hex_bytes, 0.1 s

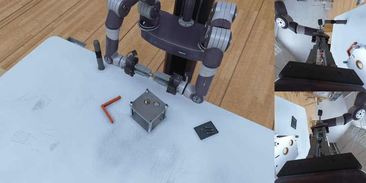R 51 825 701, 86 0 -50, 9 -99 15, 14. L 92 825 680, -87 -1 50, -9 98 -15, 24. Base. Camera 1863, 0 81 58, 100 0 0

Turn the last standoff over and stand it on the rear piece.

800800800800800800E9C7F98038418038117FDBDA800800800
